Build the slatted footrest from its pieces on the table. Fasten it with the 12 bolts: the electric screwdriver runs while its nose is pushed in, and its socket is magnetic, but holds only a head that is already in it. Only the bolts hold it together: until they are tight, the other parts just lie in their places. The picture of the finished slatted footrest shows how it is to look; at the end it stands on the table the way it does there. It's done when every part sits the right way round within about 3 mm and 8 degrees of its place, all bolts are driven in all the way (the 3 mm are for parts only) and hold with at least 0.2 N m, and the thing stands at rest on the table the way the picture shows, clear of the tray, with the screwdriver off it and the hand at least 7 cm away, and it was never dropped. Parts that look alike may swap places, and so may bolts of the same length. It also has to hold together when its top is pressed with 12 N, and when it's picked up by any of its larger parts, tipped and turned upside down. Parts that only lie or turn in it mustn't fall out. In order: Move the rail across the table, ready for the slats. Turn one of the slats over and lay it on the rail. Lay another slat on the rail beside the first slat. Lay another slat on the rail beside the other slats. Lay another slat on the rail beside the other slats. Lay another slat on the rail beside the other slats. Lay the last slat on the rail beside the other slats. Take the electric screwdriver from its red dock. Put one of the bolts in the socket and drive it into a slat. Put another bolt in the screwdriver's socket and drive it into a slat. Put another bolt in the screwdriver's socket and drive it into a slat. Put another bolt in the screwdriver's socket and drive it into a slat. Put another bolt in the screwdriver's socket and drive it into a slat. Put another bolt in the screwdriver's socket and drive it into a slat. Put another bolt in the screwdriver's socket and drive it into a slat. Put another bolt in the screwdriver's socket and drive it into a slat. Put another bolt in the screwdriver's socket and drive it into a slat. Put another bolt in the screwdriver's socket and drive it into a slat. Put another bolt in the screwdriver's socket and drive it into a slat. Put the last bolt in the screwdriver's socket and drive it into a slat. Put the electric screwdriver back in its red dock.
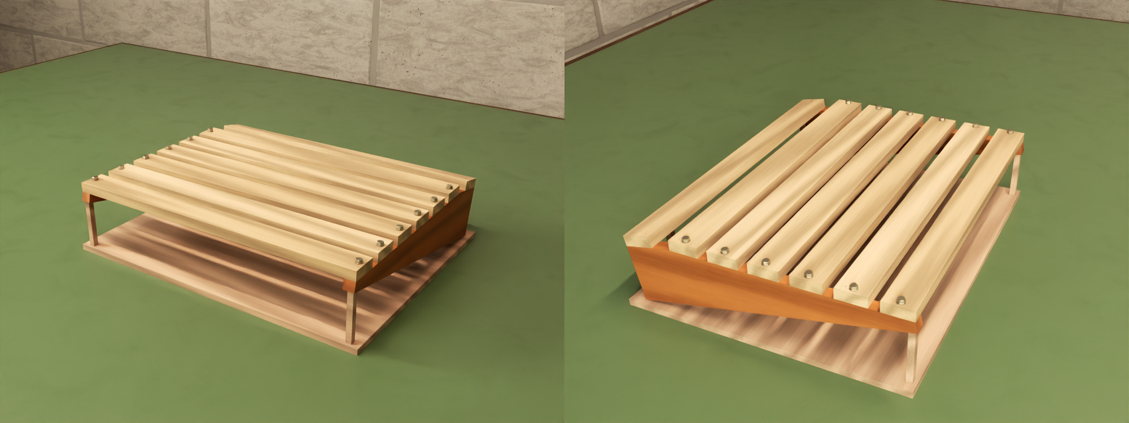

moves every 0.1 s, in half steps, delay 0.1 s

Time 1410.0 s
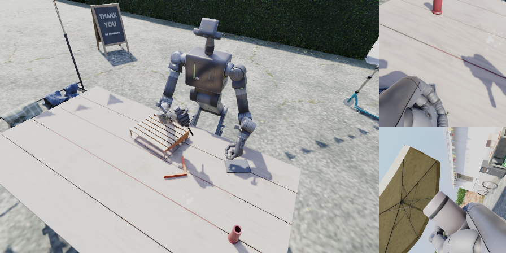C541 R511658463586450504500493400000t536563603i519536571m505534570r491530567l479529565e465708560 L561725447430570515492471595000t518459605i519447607m507455562r490457556l478458551e609717533

R554502481e526492478 L450494520501532560500
R557502479e520488476 L448492520500532558500
R553502478e515486475 L448490520500532556500
R554502481e515484475 L450488518501530552500
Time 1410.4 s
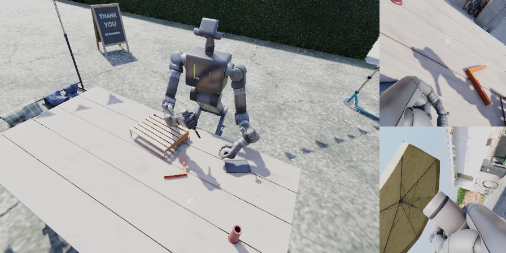C541 R521659459586450504501493400000t536563603i519536571m505534570r491530567l479529565e469707557 L551723450415542531521473594000t518459605i519447607m507455562r490457556l478458551e604719534

R555502479e517482473 L455484515501526546500
R550500480m501510489e517482473 L462478511500518533500t500496498
R544502482e514482477 L471474509499512520500
R532500489e507486481 L480478505500506508500
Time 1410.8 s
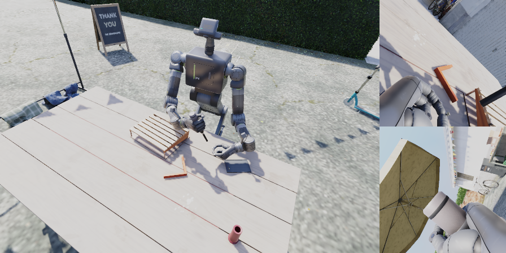C541 R531660455586449504500493400000t536563603i519536571m506534570r491530567l479529565e473704552 L542719453413517546543481588000t518459605i519447607m507455562r490457556l478458551e597719531

R522500495i502510485l500510482e503490488 L487482503
R511498499m500509488 L493490504
L497492503
hold
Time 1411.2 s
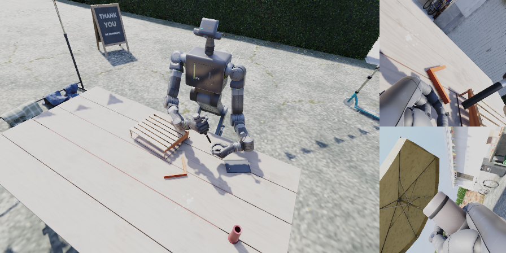C541 R535661453586450504500493400000t536563603i520536571m506534570r491530567l479529565e474702549 L540716454413515547545482588000t518459605i519447607m507455562r490457556l478458551e595719530

Rm499509488r498513485
L500498502
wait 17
Li501505496
hold
Rm500509488 Lt500496499
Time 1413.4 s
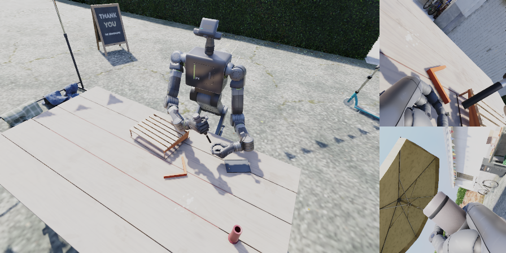C541 R535661453586450504500493400000t536563603i520536571m505534570r491530567l479529565e474702549 L540716454413515547544482588000t518459605i519447607m507455562r490457556l478458551e595719530

hold
Rr499513485 L500492502
L497488503
L498482501
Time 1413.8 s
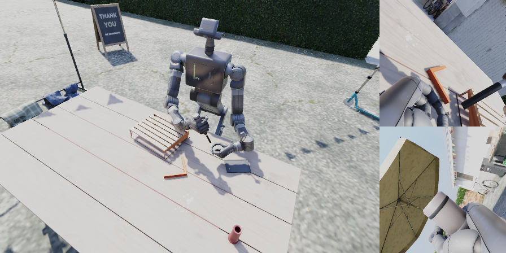C541 R535661453586450504500493400000t536563603i520536571m506534570r491530567l479529565e474702549 L540715454413515547544482588000t518459605i519446607m507455562r490457556l478458551e595719530

L496476501
L496476501
Ri501510486 L496480501
L498486501
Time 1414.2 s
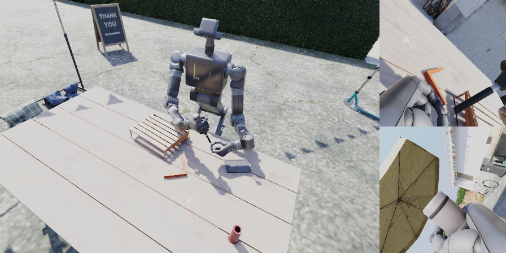C541 R535661453586450504500493400000t536563603i520536571m506534570r491530567l479529565e474702549 L539712453413515547544482588000t518459605i519446607m507455562r490457556l478458551e595719529

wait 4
Rr498513485
hold
L500496502
hold
L498494501
L498492501
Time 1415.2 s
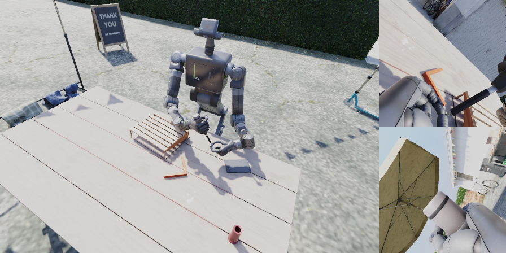C541 R535661453586450504500493400000t536563603i520536571m506534570r491530567l479529565e474702549 L539711453413515547544482588000t518459605i519446607m507455562r490457556l478458551e596719528

L496488501
L495490503
hold
L497494503
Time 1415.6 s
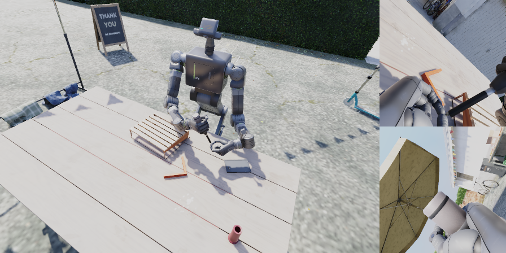C541 R535661453586450504500493400000t536563603i520536571m506534570r491530567l479529565e474702549 L538709453413515547544482588000t518459605i519446607m507455562r490457556l478458551e595718528

hold
hold
Rl499510482
hold
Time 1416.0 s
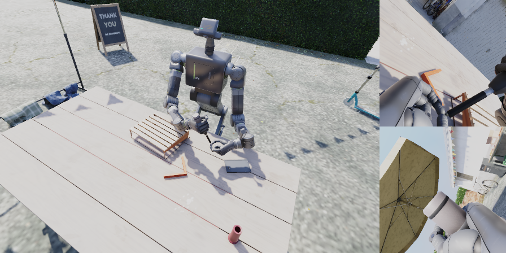C541 R535661453587450504500493400000t536563603i520536571m506534570r491530567l479529565e474702549 L538709453413515547544482588000t517459605i519446607m507455562r490457556l478458551e595718528

Lt501496498i502507495m500500501
Ri502510485r499513485 L498494501t501491495i502511492r500500501
L495490503t502488493i503514490
L493488502r499500500
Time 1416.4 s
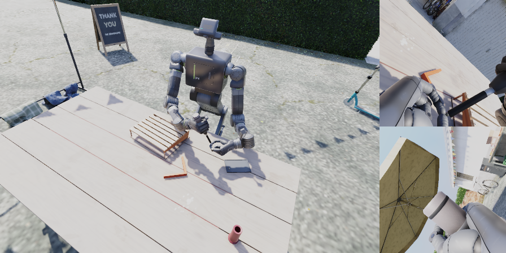C541 R535660453587450504500493400000t536563603i520536571m506534570r491530567l479529565e474702549 L538709453413515547544482588000t518459605i520446607m507455563r490457556l478458551e595718528

L493486502t502487492
R501500504498500500500 L493488502
Rl500510482 L493488502
hold
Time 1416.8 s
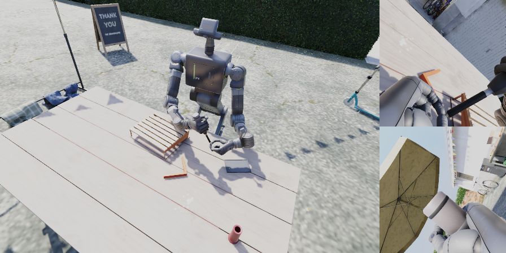C541 R535660453587451504500492400000t536563603i520536571m506534570r491530567l479529565e474702549 L538708453413515547544481588000t517459605i519446607m507455563r489457556l478458551e595718528

hold
Rr498513485
L495490503
hold
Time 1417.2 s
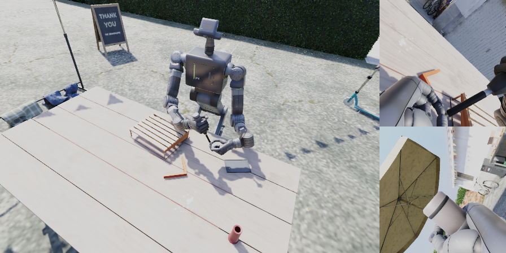C541 R535660453587451504500492400000t536563603i520536571m506534570r491530567l479529565e474702549 L537708453413515547544481588000t517459605i519446607m507455563r489457556l478458551e595718528

hold
L496488501
hold
R501502502
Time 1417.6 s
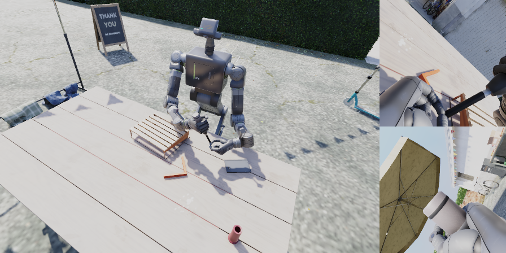C541 R535660453587451504500492400000t536563603i520536571m506534570r491530567l479529565e474702549 L537707453413515547544481588000t517459605i519446607m507455563r489457556l478458551e595718528

hold
hold
hold
hold
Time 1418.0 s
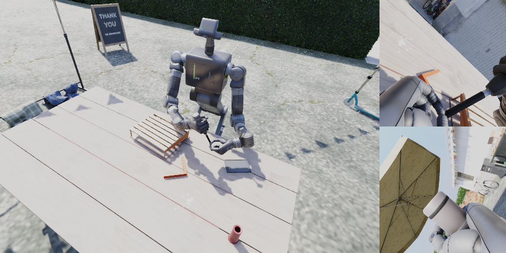C541 R535660453587451504500492400000t536563603i520536571m506534570r491530567l479529565e474702549 L537707453413515547544481588000t517459606i519446607m507455563r489457556l478458551e595718527

Le542492498
hold
Ri501510486
Rm499509488
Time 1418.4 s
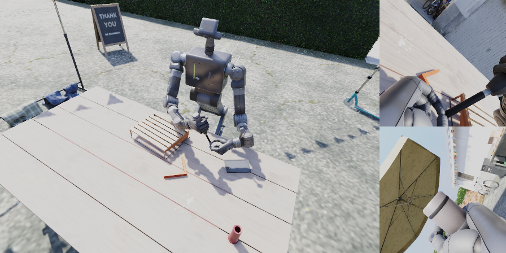C541 R535660453587451504500492400000t536563603i520536571m506534570r491530567l479529565e474702549 L537707453413515547545481588000t517459606i519446607m507455563r489457556l478458551e600717527

hold
hold
hold
hold
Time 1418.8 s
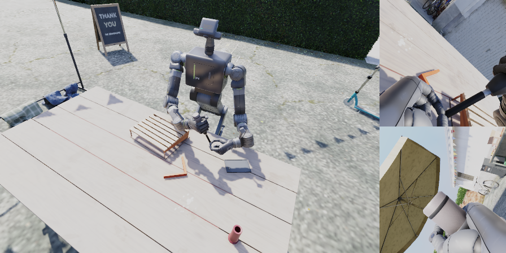C541 R535660453587451504500492400000t536563603i520536571m505534570r491530567l479529565e474702549 L537707453413515547545481588000t517459606i519447607m507455563r489457556l478458551e600717527

L500494502
L501496502
L503500503
L505502503
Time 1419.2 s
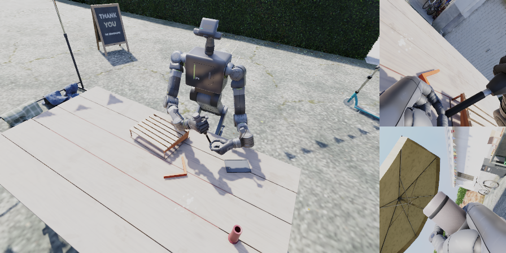C541 R535660453587451504501492400000t536563603i520536571m505534570r491530567l479529565e474702549 L537708453413515547545482588000t517459606i519447607m507455563r489457556l478458551e600717527

L505504503t502493496i502508495
Lt500499500i500501500
Rm500509488 Lt500501500i500499500
Lt499502500i498498500
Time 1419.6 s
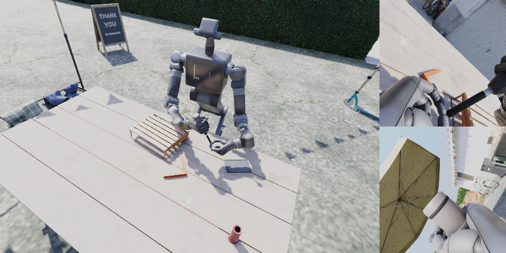C541 R535661453587450504500493400000t536563603i520536571m505534570r491530567l479529565e475702549 L538709453413514547544482588000t518459606i520447607m507455563r489457556l478458551e601717528

Lt500503500i499497500
Lt500503500i499497500
Lt500506500i499494500m500501504r500501502l500501501
Li499493501m500501507r500500504l501502505
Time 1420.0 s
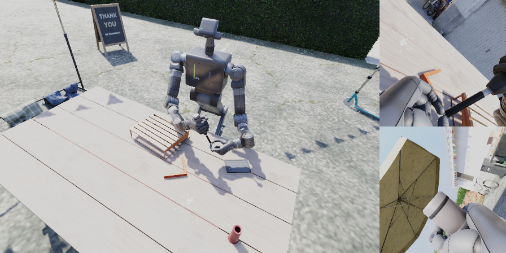C541 R535661453587450504500492400000t536563603i520536571m505534570r491530567l479529565e475702549 L538709453413515547544482588000t517463606i519443607m507455564r489457556l478458551e601717528

Lm500502507r500501504l500501503
Li500498500m499500506r501503505l501502505
L501498502i500501500m499500504r501503504l501501504
L504498499m500500503r500501504
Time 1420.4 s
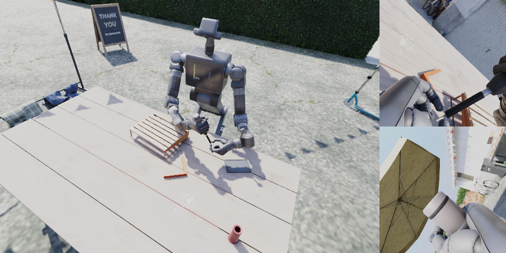C541 R535661453586450504500492400000t536563603i520536571m505534570r491530567l479529565e475702549 L538709453413515547544482588004t517467606i518438608m506457572r490460562l478461557e601717528

L509498496m500500502r500499503
Re488496497 L518498492r500500502l500500502
R494496509500500502500 L520500493498500500500r500500502
R481496518499500504500e459500508 L513500497496502499500r500500501
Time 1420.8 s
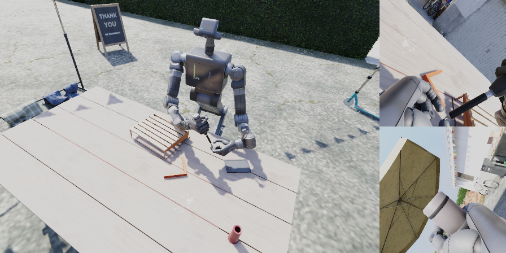C541 R535661453586450504500492400000t536563603i520536571m505534570r491530567l479529565e474702549 L541709452413515547544482588004t517467606i518439608m506457574r490460565l479461559e601717527

R463496534500502506500 L489496510492504498500
R442496549500502508500 L462494528487506495500
R427496562500502510500i502510485 L433494547483508494500
R418498570499502514500 L415496561482508491500
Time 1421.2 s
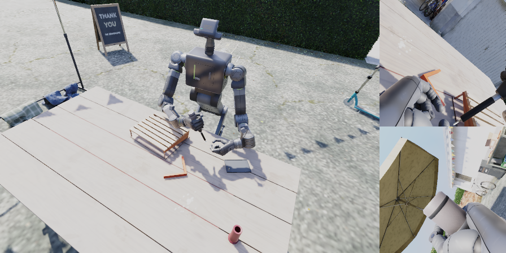C541 R525661461589454502499493400000t536563603i520536571m505534570r491530567l479529565e460704557 L535709456415521549547488587004t517467606i518438608m506457574r490460566l479461560e600718528

R413498575499502514500l499510482 L405496565482508491500
R409498576499502514500e431510578 L403494566482510491500e475510525
R409498574497502514500 L403494566481510493500e487504517
R410500572497504514500 L405494565481508493500
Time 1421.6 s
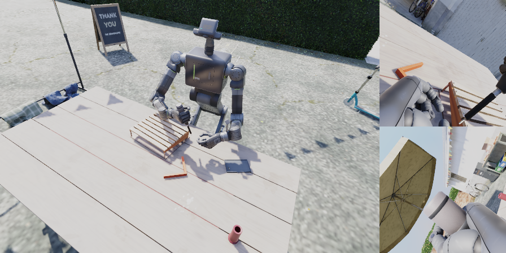C541 R507662476593462500497492400000t536563603i520536571m505534570r491530567l479529565e445706572 L516709468420532551552496585004t517467606i518438608m506457574r490460566l479461560e596720533

R407500576499502514500 L405496567481508493500e495502505
R407500576499502514500 L405494567480510491500e493502496
R409498574499502514500 L407496565480510491500e496496484
R409498574497502514500 L405494565479510493500e479496484
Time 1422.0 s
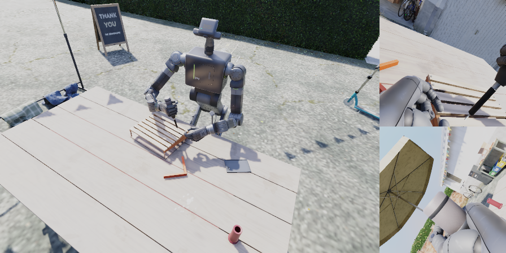C541 R491663489595470498496492400000t536563603i520536570m505534570r491530567l479529565e434704585 L500709480425542551557503582004t517467606i518439608m506457574r490460566l479461560e595720534

R411498575499502514500e468484585 L405494565481508493500e479494478
R413498575499502514500 L403492564481508493500e470492470
R413498575499502514500 L403494564482508491500e470486455
R409496576497502514500i501510486l500510482e484482579 L403494564482508491500e464478446
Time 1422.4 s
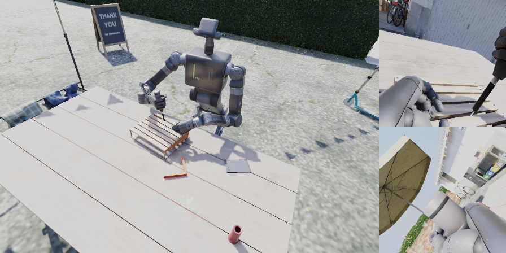C541 R471663505598479496494491401000t536563603i520536570m505534570r491530566l479529565e425698606 L478708494432554549563511577004t517467606i518439608m506457574r490460566l479461560e588718527

R411498575497502514500e499492570 L407496565482508491500e459474442
R416500572499502512500e505496561 L407494567479510493500e446470443
R426506564499502512500 L412494564481510493500e435472455
R440514551500500510500 L422494555483508494500
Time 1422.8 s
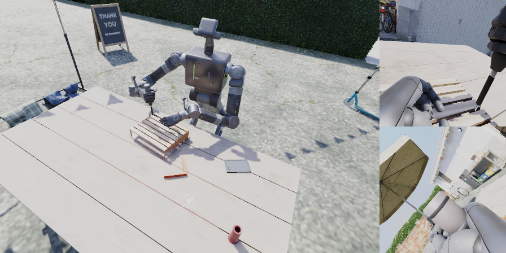C541 R456664518599486494493490401000t535563603i520536570m505534570r491530566l479529565e425697617 L461708506437563546568517571004t517467606i518439608m506457574r490460566l479461560e581714518

R456522534498500508500e514508520 L438496542487504495500
R475526518r499513486 L458496529491504496500
R490526508 L477496517
R500520502 L492496506
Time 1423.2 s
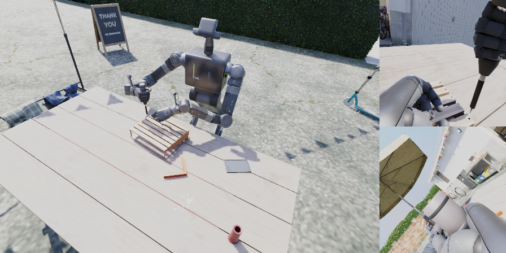C541 R448669524599490493492489401000t535563603i520536570m505534570r491530566l479529565e427697622 L449707514442569543572519567004t517467606i518439608m506457574r490460566l479461560e569711516

R502512500
L502498500498500500500
hold
hold
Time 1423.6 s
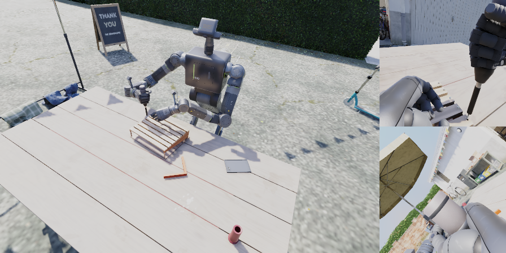C541 R448672524599489494493489401000t535563603i520536570m505534570r491530567l479529565e428699622 L448707514442570542572520567004t517467606i518439608m506457574r490460566l479461560e567711517

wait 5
Ri502510486m500509489
hold
Rr498513486l500510481
hold
hold
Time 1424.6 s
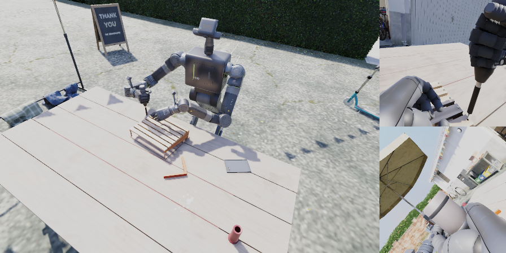C541 R448672524599489494493489401000t536563603i520536570m506534570r491530566l479529565e428699622 L448707514442570542572520567004t517467606i518439608m506457574r490460566l479461560e567711517

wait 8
Rl500511482
hold
hold
R500498500
R498500501
R498502501
R500502502i501510486l500510482
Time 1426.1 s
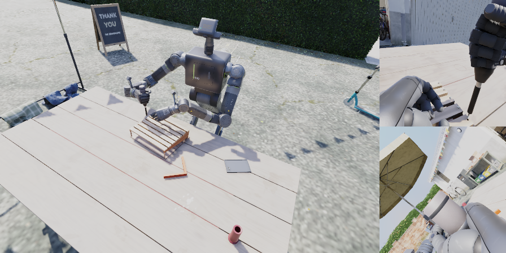C541 R448672525599490494493489401000t536563603i520536570m506534570r491530566l479529565e428699622 L448707514442570542572520567004t517467606i518439608m506457574r490460566l479461560e567711517

R502500500
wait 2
Rr499513486
hold
R504500501
R508504502l499510482
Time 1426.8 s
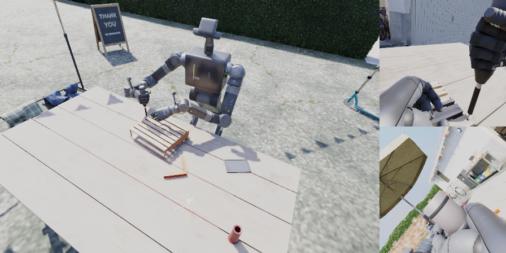C541 R447673525599489494493489401000t535563603i520536570m506534570r491530566l479529565e428699622 L448707514442570542572520567004t517467606i518439608m506457574r490460566l479461560e567711517

R508508502m500510489
R504506499
R500502498501500502500
hold
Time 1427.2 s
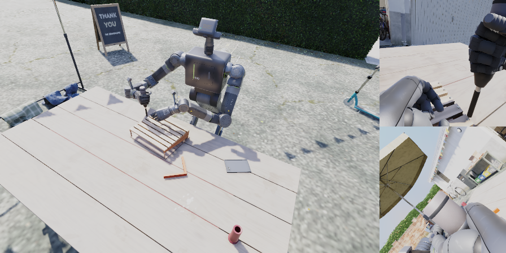C541 R448675525599490494493489401000t535563603i520536570m506534570r491530567l479529565e429700622 L448707514442570542572520567004t517467606i518439608m506457574r490460566l479461560e567711517

Rl500510482
hold
Rr498513486
hold
R504498501
R504502501
R502504500
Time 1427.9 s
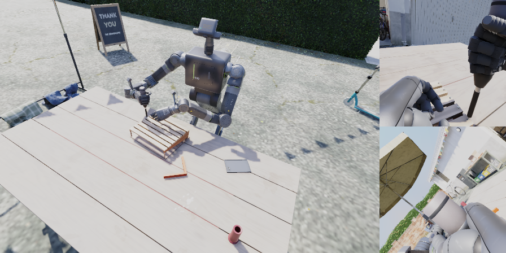C541 R448675525599490494493489401000t535563603i520536570m506534570r491530567l479529565e429700622 L448707514442570542572520567004t517467606i518439608m506457574r490460566l479461560e567711517

R502506500
R504506501m499509489
R504506501
R504508499
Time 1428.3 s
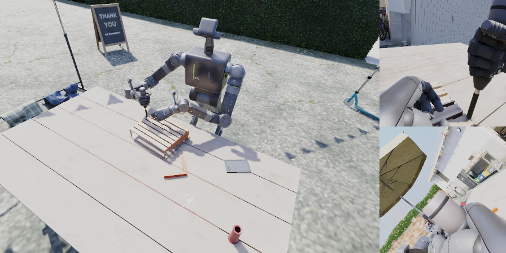C541 R448676525599490494493489401000t535563603i520536570m505534570r491530567l479529565e429700622 L448707514442570542572520567004t517467606i518439608m506457574r490460566l479461560e567711517

R504504499
hold
R504502499i502510486
R502504499
